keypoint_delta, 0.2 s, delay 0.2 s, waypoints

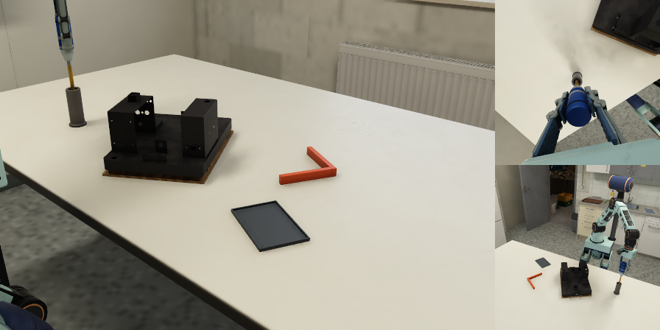R -472 279 1376, 0 100 1, 42 1 -91, 36. Base. Camera 514, 0 42 91, 100 0 0

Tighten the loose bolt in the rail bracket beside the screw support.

R524458486504500490495500508 B500500500
